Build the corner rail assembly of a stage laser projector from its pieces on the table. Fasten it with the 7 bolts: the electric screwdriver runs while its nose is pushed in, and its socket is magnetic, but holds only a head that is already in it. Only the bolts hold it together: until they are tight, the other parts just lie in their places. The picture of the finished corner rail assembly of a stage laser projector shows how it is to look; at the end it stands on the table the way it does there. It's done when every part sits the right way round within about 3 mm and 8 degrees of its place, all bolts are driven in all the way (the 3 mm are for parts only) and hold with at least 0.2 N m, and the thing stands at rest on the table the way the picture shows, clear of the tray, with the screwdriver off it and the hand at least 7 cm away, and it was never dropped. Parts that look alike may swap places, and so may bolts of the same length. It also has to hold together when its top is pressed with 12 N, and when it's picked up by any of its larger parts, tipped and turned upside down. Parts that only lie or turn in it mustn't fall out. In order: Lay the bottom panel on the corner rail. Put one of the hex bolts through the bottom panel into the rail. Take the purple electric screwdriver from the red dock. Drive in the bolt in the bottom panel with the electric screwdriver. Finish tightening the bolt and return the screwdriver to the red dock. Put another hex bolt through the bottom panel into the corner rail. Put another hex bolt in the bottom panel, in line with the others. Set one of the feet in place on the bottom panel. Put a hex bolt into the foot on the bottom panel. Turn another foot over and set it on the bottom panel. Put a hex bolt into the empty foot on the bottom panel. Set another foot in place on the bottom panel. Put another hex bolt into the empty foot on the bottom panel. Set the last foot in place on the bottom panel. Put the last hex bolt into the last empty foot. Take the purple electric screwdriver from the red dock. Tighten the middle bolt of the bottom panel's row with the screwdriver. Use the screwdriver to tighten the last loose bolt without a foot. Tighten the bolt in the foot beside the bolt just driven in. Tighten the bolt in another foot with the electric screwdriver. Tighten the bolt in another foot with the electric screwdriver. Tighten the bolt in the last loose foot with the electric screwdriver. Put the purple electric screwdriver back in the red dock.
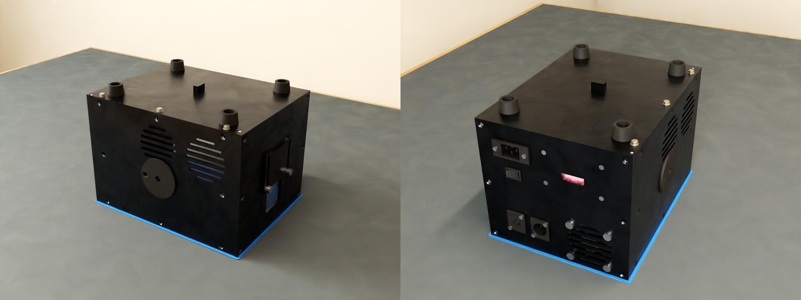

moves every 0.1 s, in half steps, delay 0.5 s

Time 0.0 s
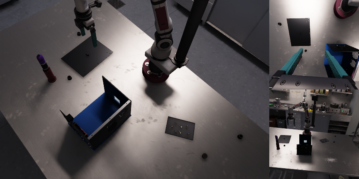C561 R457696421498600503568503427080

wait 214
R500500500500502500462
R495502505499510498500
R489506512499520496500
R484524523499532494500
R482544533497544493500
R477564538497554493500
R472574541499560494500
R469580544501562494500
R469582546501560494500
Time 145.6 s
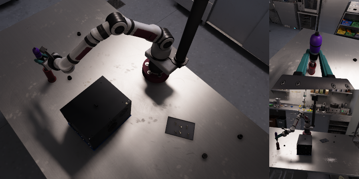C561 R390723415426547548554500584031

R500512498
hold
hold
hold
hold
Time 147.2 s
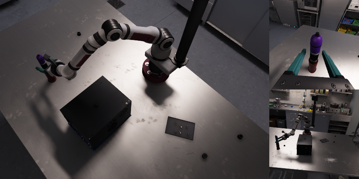C561 R390734414426547548554500584059

R514498491500500500500
R505498497
hold
hold
hold
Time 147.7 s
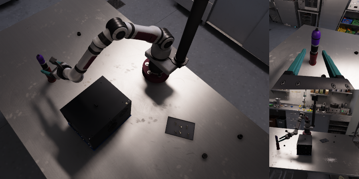C561 R399731408426547548554500584059

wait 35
R500498500500500500464
R505488495498500500500
R513474489497502497500
R535460475495502495500
R556454462495504495500
R571460451493504494500
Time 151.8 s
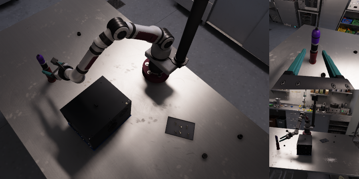C561 R400731407426547547554500584059

R581470445492504492500
R587478446492506492500
R588482449492506492500
R590484451492506492500
R592486452490506489500
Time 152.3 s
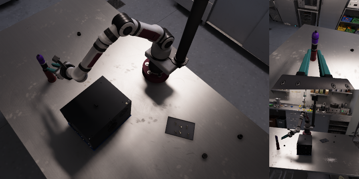C561 R407724403427550547555502584023

R595488455490506489500
R596488457490506489500
R602488460489508487500
R605490463489508487500
R605492465489508487500
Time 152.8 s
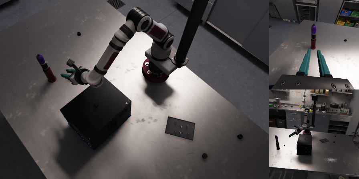C561 R431717388433559545558505581023

R602496469487508487500
R601500471485508486500
R603502473485508484500
R604502475485510484500
R604504477483510484500
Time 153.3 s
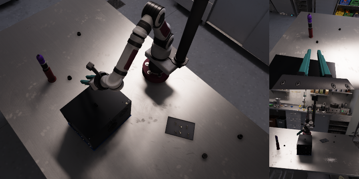C561 R455714379439567542562507578023

R604510479482510481500
R604516479480512479500
R605518480478514478500
R606520478476514478500
R605522473475512476500
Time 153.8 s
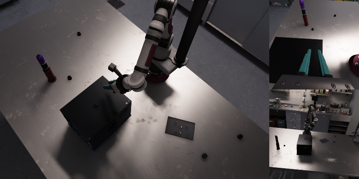C561 R484713371451579536568510572023

R603524465475512476500
R596532459477514476500
R591540454476512478500
R590544449476512478500
R588546449478510480500
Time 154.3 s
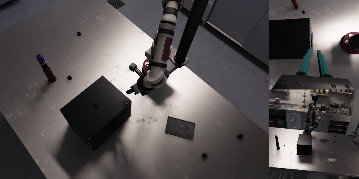C561 R511718366467592523576511563023

R586550450482510481500
R583554452481508483500
R578558455483508484500
R576562458485508486500
R571568459487506487500
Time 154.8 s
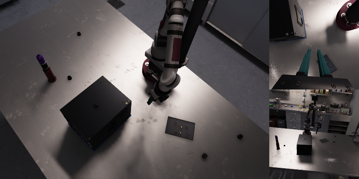C561 R535727354486599507584508553023

R565574462488506489500
R551580469490504491500
R537580476490504491500
R522564487
R509544496
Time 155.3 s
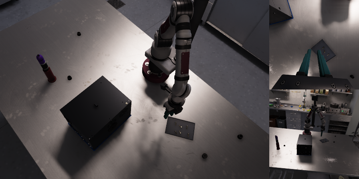C561 R556742343497600494588505547023

R502524499497500497500
hold
hold
hold
hold
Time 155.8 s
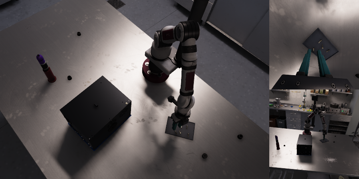C561 R566761337503599488590503544023

hold
hold
hold
hold
hold
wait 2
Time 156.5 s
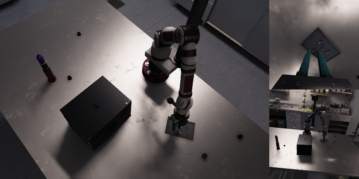C561 R566763337504599487590502544023

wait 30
R498506500500498500491
R496514499500492500500
R496520499500488500500
R497522497
R499520498500496500500
R499516498
R499510498
hold
hold
hold
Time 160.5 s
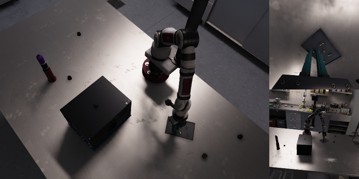C561 R565767336505599487587502549014

hold
hold
hold
R500502500
R500504498
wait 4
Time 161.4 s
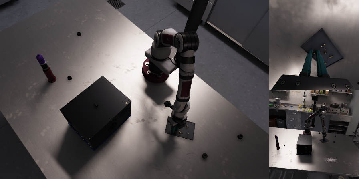C561 R565769336505599487587502550014

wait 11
R500502500500498500487
hold
R502502500500500500500
R502502500
hold
hold
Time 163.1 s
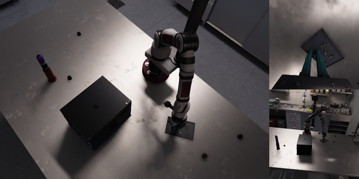C561 R565769336505599487587502550013

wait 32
R496494499501500502500
R490480500505498505500
R474462504512494509500
R456446510517492514500
R441436513522492520500
R433436513527490525500
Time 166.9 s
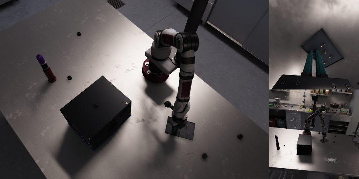C561 R565769336505599487587502550009

R427438512528490527500
R423438511530488530500
R420440508532488530500
R419440503534486531500
R417440503535486533500
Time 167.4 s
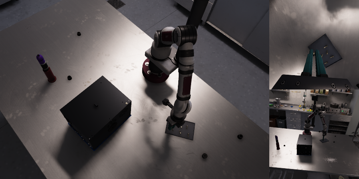C561 R555757338494600500583505555009

R413440502537486535500
R410442499539486536500
R406444496539484536500
R400450495537484535500
R395454494535484533500
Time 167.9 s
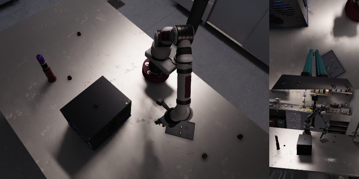C561 R537742339472593522576508565009

R395458494533486533500
R397460494532486530500
R403468494528488527500
R409476495525488524500
R427490495520490521500
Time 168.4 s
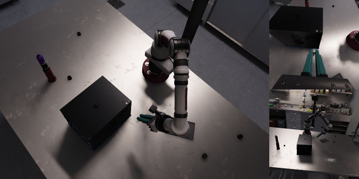C561 R514727339443570543565506576009

R453504497515492514500
R476508498510494509500
hold
hold
hold
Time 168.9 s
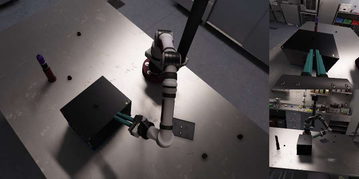C561 R486717337424540551555500583009

hold
hold
hold
hold
hold
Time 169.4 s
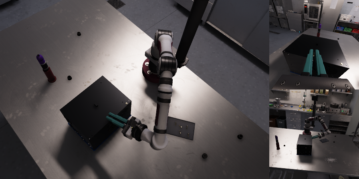C561 R482718336420532551553498585009

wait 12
R500502500
R500504500
R502506500
R502506500
hold
R500504498
hold
hold
R500504500
R500506500
